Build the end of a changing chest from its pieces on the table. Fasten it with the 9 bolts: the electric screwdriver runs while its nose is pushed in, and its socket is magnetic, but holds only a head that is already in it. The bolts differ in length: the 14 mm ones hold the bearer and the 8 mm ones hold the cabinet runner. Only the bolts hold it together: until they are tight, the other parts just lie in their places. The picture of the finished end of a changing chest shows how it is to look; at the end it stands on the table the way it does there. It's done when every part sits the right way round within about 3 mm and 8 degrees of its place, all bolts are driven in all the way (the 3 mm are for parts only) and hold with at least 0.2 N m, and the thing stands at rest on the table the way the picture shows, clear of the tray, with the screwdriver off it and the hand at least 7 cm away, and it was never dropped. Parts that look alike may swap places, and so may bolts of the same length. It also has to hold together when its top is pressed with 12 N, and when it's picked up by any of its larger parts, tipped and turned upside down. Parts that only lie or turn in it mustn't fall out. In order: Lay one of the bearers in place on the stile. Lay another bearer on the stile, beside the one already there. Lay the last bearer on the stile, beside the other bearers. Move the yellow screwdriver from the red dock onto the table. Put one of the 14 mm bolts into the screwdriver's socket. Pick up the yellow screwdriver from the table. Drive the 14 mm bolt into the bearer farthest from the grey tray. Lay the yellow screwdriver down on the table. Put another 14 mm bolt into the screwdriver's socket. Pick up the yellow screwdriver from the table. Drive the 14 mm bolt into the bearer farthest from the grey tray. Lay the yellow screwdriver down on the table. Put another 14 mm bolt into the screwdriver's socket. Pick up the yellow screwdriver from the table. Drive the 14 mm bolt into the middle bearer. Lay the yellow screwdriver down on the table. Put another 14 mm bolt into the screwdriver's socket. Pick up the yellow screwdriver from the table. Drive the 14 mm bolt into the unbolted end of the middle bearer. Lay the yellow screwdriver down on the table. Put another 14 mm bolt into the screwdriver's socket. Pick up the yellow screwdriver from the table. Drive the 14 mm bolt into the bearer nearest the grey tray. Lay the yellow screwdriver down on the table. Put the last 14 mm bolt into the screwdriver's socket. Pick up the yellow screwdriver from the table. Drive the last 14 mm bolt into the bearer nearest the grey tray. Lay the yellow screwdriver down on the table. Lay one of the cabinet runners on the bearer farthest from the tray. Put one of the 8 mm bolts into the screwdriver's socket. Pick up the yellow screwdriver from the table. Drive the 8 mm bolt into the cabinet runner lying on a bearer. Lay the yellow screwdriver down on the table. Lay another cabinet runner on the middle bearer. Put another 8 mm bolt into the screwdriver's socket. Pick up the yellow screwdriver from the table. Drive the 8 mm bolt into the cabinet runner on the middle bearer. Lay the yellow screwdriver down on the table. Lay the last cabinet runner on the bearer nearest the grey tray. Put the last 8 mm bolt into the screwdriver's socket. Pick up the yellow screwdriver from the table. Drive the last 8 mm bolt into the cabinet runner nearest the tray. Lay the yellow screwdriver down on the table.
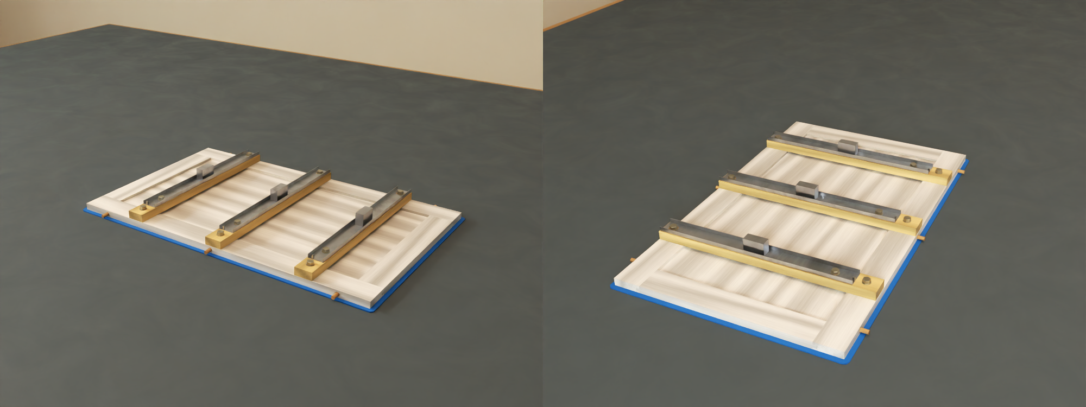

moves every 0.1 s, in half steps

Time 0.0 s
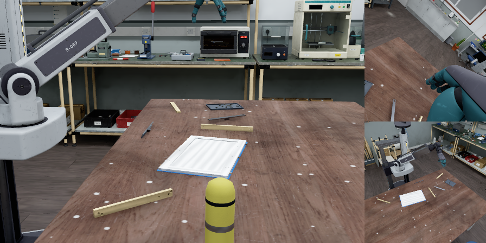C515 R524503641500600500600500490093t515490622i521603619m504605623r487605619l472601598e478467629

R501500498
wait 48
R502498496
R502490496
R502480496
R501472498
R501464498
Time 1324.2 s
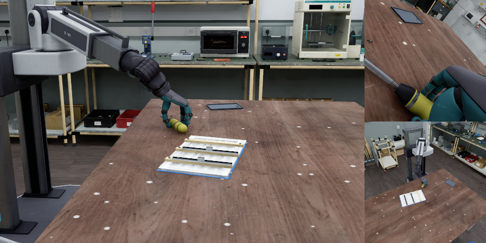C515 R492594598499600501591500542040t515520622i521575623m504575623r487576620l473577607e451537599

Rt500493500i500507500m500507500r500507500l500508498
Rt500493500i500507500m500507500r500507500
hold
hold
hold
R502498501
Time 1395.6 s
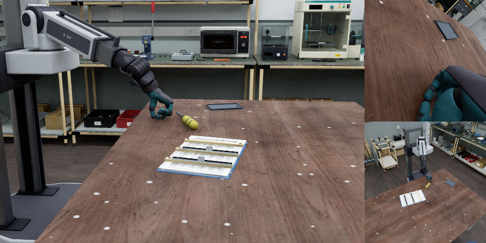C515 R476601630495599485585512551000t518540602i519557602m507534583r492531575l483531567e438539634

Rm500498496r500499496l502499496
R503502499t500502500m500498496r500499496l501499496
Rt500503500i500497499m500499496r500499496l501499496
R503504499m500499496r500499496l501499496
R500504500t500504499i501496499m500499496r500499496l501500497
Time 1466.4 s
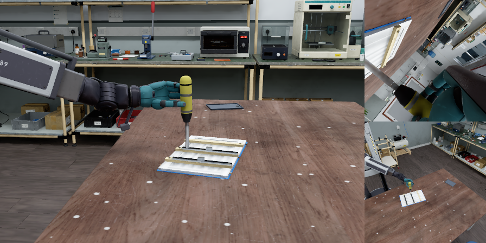C515 R499561533590501456544503590027t515522622i522564623m504565622r487564620l472562608e425546514

Rr501494498
R501504498
hold
Rt505542481m500487495r500496499
R501506498
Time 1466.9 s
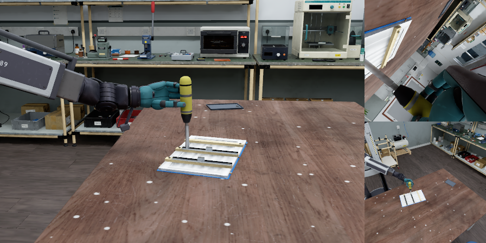C515 R499561533590501456544503590027t515522623i522564623m504564622r488564620l472562608e425546514

hold
hold
hold
hold
hold
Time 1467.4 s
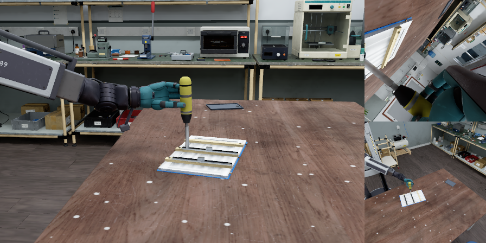C515 R499561533590501456544503590027t515522623i522564623m504564622r487564620l472562608e425546514

hold
hold
hold
hold
Rr501495499
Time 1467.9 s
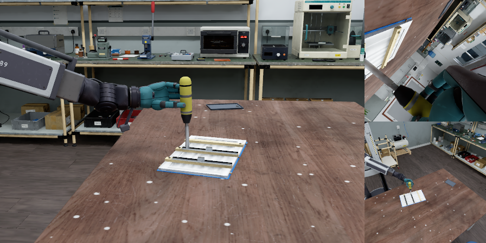C515 R499561533590501456544503590027t515521623i522563623m504563622r487563620l472562608e425546514

R502504496t505543480r501497499
Rr501496499
hold
R501506498
hold
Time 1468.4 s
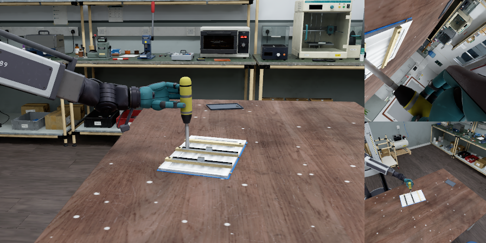C515 R499562532590501456544503590027t515522623i522564623m504564622r488564620l472562608e425546514

hold
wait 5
R503502499t504539483i498479493m501489495r500496499
R503500499t504536485i498480494m501489496
R504498497t504534487i498482495m501490497r500497499
R505494496501500503500t503533488i498483495
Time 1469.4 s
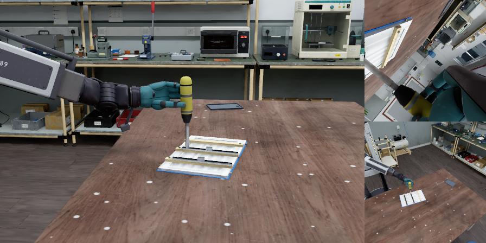C515 R500561532590501456544503590028t515522623i522565623m504565623r488564620l472562608e425546514

R510494494503500508500t503531488m501490496
R522494487509500518500t503530489
R531494482514500525500t503530490i499483496
R535496480515500528500t502529490i499484496m500491496
R537498481514500530500m500491497
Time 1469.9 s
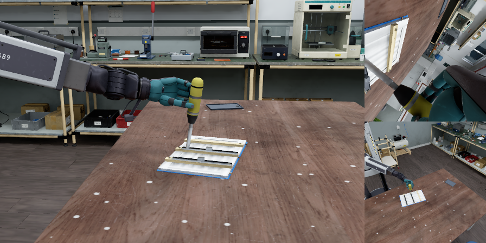C515 R506561529587523457543504590028t516521623i520564623m505564622r488564620l472562608e431538511

R538500479516500531500i499485496r500498499
R537502481515500528500m500492497
R533500483514500525500t502529490i500486496
R525496486511500519500
R513488493506498510500r500499500
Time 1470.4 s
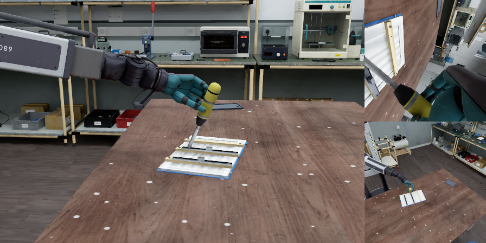C515 R514562525580545461543503590028t516521622i520564623m504564622r488564619l472562608e443529506

R504482497t501529490
R501478498
R501480498r500498500
R500488500
Rt500529490
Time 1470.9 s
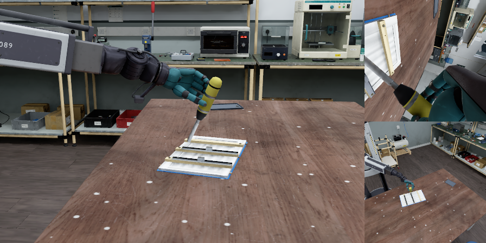C515 R514558526580547462542503591028t516521622i520564623m504564622r488563620l472562608e443525506

R501498498r500498499
Rr500497499
hold
Rr501498500
hold
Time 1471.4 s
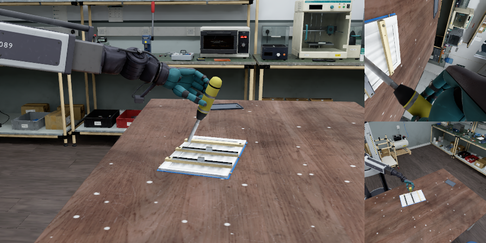C515 R514558525580546462542503591028t516521622i520564623m504564622r488563620l472562608e443525506

R501492503501502503500
R499482511502504505500t499529490r500497499
R498472526506508510500
R495468545508510515500
R494474560511514522500
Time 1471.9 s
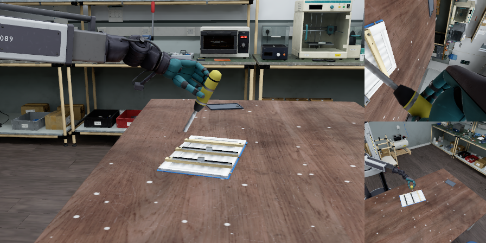C515 R513553531574553459546503589028t515521622i520564623m504564622r488563620l472562608e444519512

R491490570515516523500
R492506572515518523500
R493516575517518524500
R493520575518518523500
R492520572518518523500
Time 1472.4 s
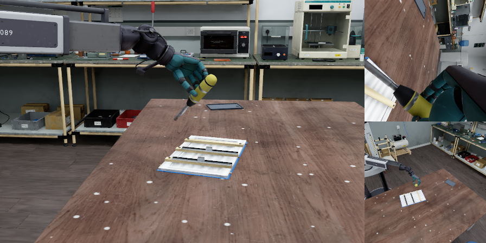C515 R510557553551575458561502579028t515521622i520564623m504564622r488564620l472562608e450514532

R492522572519516523500
R493524575522516523500
R493526575523518521500
R493526575521518520500
R491528574521518520500
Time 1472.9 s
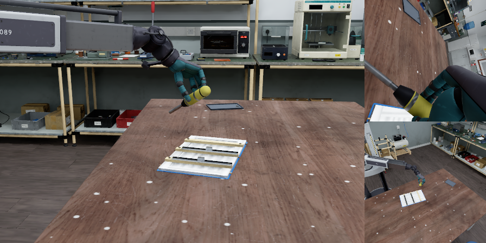C515 R507564572531589466572502569028t515521622i520564623m504564622r488564620l472562608e456515549

R492530572524518519500
R491530570524516519500t501529490
R491532570525516517500
R492534568525518517500
R491536570526518515500
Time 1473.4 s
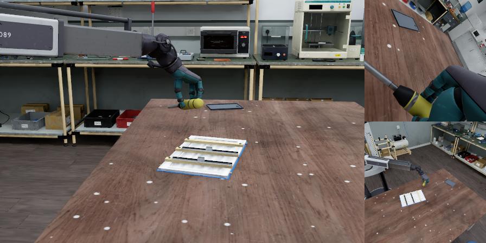C515 R504575594508599485583501555028t514521622i520564623m504564622r488564620l472562608e461520563

R492540568525516513500
R493548562523516512500
R495554549520514510500
R497552532514508507500
R498542517509504505500
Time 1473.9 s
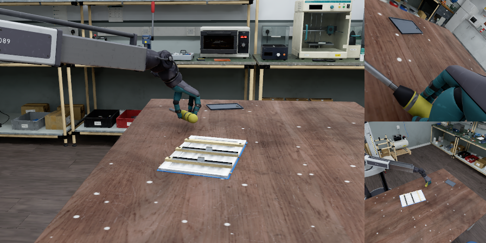C515 R502589608498600501589501546028t514521622i520564623m504564622r488564620l472562608e463532572

R499524506
R500510500
R501502498t502529490
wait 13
Ri500486497
hold
R501498498502500501500
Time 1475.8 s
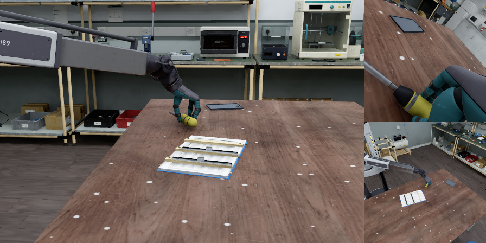C515 R501591609498600502589500545028t514521622i521564623m504564622r488564620l472562608e463536573

R501500498
R501502498502502501500
R503502499
R503502499502500501500
R501502498503500499500
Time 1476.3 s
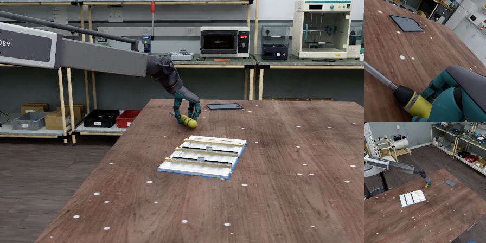C515 R502593609498600504589500545028t514521622i521564623m504564622r488564620l472562608e463537572

R501502498t503529490
R501502498502502501500
R501502498
R501500498502500501500
R501496498500500500500
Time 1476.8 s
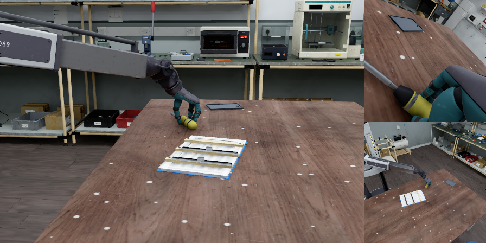C515 R502594609498600505590500544028t515521623i521564623m504564622r488564620l472562608e463538572

hold
Rt502529490
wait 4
R501498498t501520495i500491498m500495498r500498499
Rt500505500i500498500m500499500r500499500
Rt500499500i500501500m500501500r500501500
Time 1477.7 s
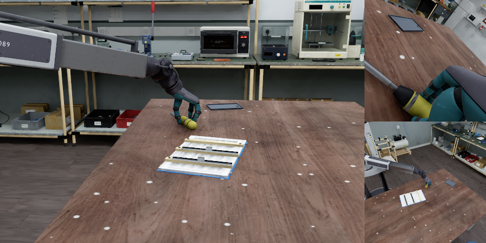C515 R502594609498600505590500544029t515520623i521564623m504564622r488564620l472562608e463538572

Rl500501500
Rt500500499i500501500m500501500r500502500l500502500
R501500498t500500499i500501500m500501500
Rt500497499i500504500m500504500r500504500l500504500
Rt500496499i500511499m500508500r500509500l500508500
Rt500498500i500509500m500508500r500510500l500510500
Rt500502500i500505499l501508500
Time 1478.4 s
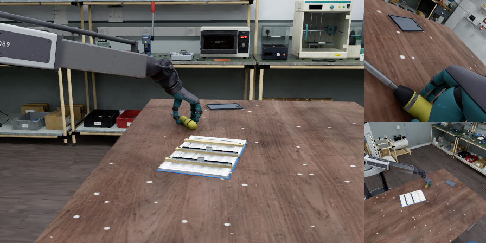C515 R502594609498600505590500544043t515515622i521574623m504572623r488573620l472570608e463538572

Rt500501500i500503500m500505500r500505499l500509499
Rt500498500i500505500m500507500r500506499l500510498
Rt500495500i500508500m500508500r500507500l499510498
Ri500506500r500506500
hold
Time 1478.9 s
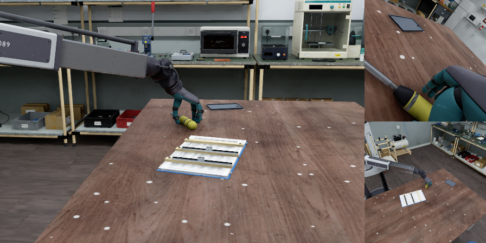C515 R502594609498600505590500544055t515513622i521583623m504583623r488583619l472585606e463538572

Rl500501500
R501498498
R501492498
R501486498
R501476498
R501466498498500499500
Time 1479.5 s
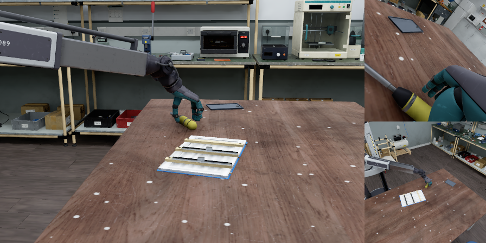C515 R502591609498600505590500544056t515512622i521583623m504583623r488584619l472585606e463536572

R501462498495502497500
R501464498494504499500
R502472501494504499500
R502482501
R501492498498502499500
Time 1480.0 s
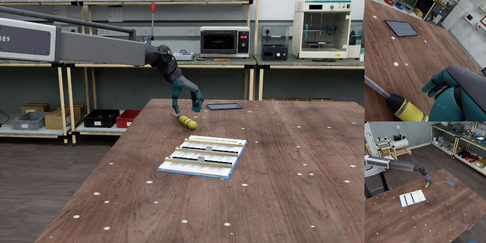C515 R502583609499600500591500542056t515512622i521583623m504583623r488584619l472585606e462529575

hold
hold
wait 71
Rt500496501i499504500m500494499r500498500
Rt500489501i497511498m500478492r500484497l501491501
Rt500482500i496517496m501463478r501463484l504472498
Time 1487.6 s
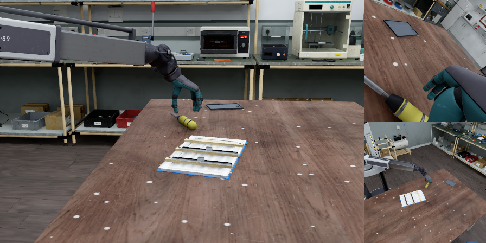C515 R502583609500600500591500541059t515506623i519590622m504569619r488575618l473580607e462529575

Rt500482499i496516495m502463470r503455469l508455482
Ri497510497m502475473r504464463l507460469
Rl506475468
Rm500496492l503491480
Rr500499495l502498494
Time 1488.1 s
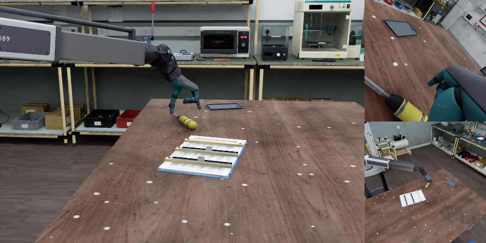C515 R502583609500600500591500541065t515491622i516603619m506537589r491532580l480534574e462529575

Rl502499498
Rl501499498
hold
Rt500503500i500499500
R501494498t500506500i500496501l501500499
R501486498t500509500i500493502
R501476498t500510500i500491503
R501470498t500511500
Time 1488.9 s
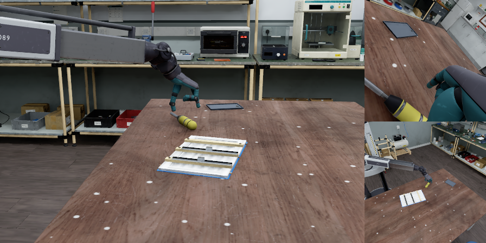C515 R501580609500600500591500541053t515499622i516597620m506537587r491532578l481532571e462526575

R501474498t500511500i500495501
R501484498t500511500i500494501
R503492499t500508500i499492501
Rt500506500i499493501
R501498498t500504500i500492501
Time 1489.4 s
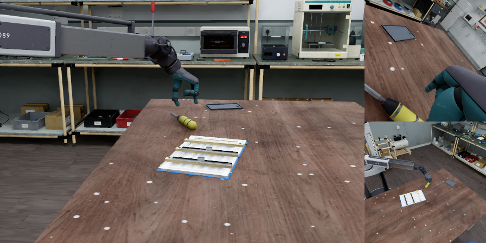C515 R502576609500600500591500541035t515512622i515587622m506537587r491532578l481532571e462523575

Rt500504500i500491500
Rt500504500i500492500
Rt500504500 B501499500
Rt500496500i500497500 B506491500
Rt501503499i501490500m500499498r500499498l501500498 B514479500
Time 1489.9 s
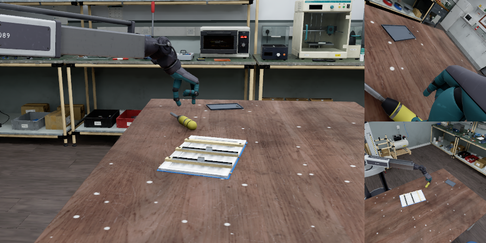C515 R502577608500600500591500541024t515518622i515577623m506537587r491532578l481532571e462523573

Rt501512497i502481498m501498496r500499496l502499496 B522468500
Rt502521495i503476495m501498496r500499496 B528460500
Rt501519495i502483496m501498496r500499496l502500496 B532454500
Rt499492502i498515502m500501503r500500502l500501502 B533453500
Rr500501503 B530457500
